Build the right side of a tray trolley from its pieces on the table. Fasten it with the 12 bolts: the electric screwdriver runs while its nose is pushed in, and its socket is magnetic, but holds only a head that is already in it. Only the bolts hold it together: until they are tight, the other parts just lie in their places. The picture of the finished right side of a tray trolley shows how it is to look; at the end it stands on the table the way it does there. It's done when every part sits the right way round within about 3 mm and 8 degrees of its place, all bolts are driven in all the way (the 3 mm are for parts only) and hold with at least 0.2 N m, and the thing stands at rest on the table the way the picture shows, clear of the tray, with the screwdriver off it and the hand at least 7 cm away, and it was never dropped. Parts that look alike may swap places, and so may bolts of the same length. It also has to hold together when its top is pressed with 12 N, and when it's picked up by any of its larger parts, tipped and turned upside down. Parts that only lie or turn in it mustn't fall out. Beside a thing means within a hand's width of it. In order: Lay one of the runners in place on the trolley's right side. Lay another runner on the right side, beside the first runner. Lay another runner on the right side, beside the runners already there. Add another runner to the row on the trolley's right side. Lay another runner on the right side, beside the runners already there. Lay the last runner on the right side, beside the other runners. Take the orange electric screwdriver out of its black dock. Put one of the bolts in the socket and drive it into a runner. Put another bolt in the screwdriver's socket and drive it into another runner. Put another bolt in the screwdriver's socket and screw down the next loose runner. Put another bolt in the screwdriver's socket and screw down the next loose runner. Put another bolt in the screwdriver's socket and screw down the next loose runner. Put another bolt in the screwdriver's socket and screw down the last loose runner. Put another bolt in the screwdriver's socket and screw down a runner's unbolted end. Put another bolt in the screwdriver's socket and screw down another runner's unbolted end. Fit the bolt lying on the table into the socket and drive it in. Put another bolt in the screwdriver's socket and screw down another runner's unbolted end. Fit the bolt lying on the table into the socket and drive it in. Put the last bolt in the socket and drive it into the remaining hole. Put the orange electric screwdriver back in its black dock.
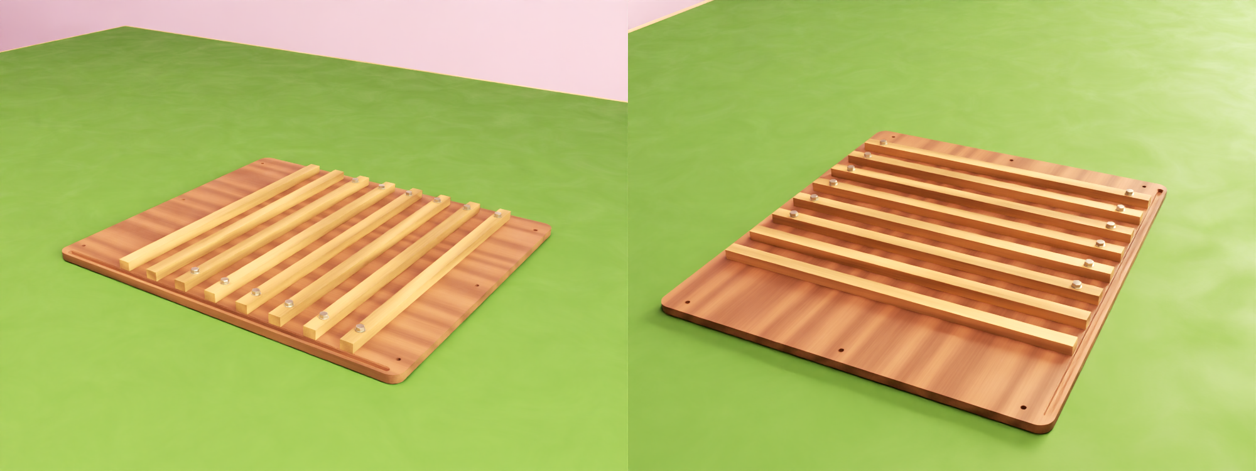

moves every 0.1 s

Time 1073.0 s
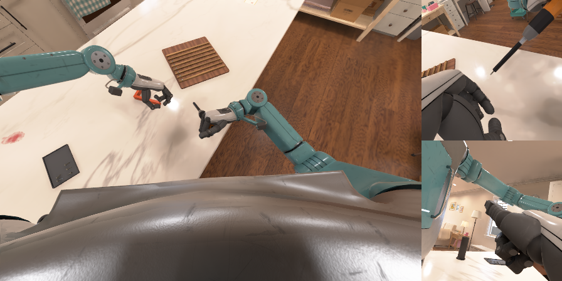C568 R492601294445553435426433508000t566594579i522538560m505535557e576600269 L452614332510595470419490442002t518466606i518440608m507457574e385541282 E496568

R513464534478514500500
R513467537479514501500
R514471540480514501500
R514474543480514500500
R514476544480514500500
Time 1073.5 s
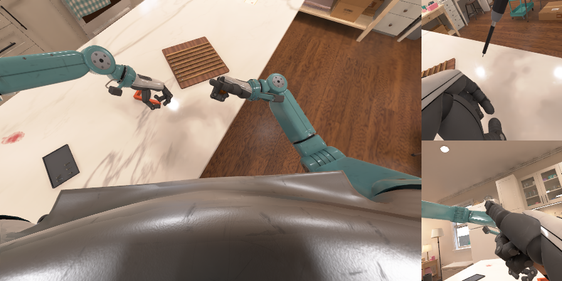C568 R499584315428526436434445552000t566594579i522538560m505535557e580598272 L452614332510595470419490442002t518466606i518440608m507457574e385541282 E496568

R515478546481513500500
R516481547482513500500
R517485548482513500500
R518488548483513500500
R519490548483512499500
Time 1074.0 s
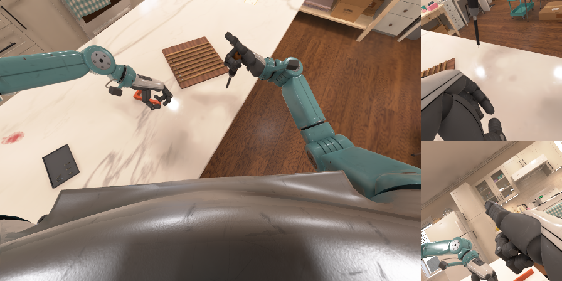C568 R506575339415507447448466578000t566594579i522538560m505535556e582593279 L452614332510595470419490442002t518466606i518440608m507457574e385541282 E496568

R520492548483512499500
R520494546485511499500e507486517
R518496540487510499500
R514498532490508499500
R509499521493505500500
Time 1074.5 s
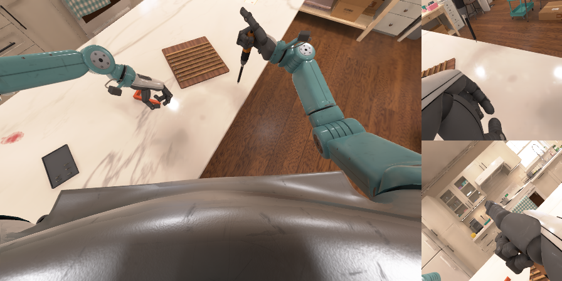C568 R516571363407495464464491593000t566594579i522538560m505535556e584586288 L452613332510595470419490442002t518466606i518440608m507457574e384541282 E496568

R505499512496503500500
R502499505499502499500
hold
hold
R500500499500500499500
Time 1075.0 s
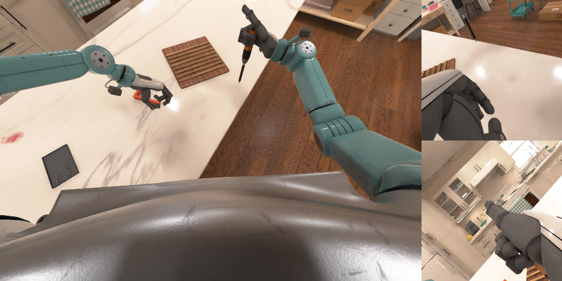C568 R517571366406494466466493594000t566594579i522538560m505535556e583585289 L452613332510595470419490442002t518466606i518440608m507457574e384541282 E496568

hold
hold
hold
B501499501
B504495505
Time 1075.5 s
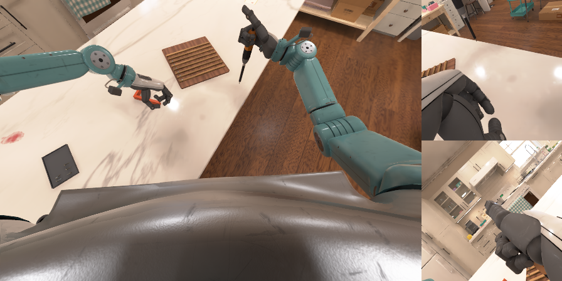C568 R517571366406495466466494594000t566594579i522538560m505535556e584585289 L452613332510595470419490442002t518466606i518440608m507457574e385541282 E496568

B510488513
B518480522
B526473529
B532467536
B536462542
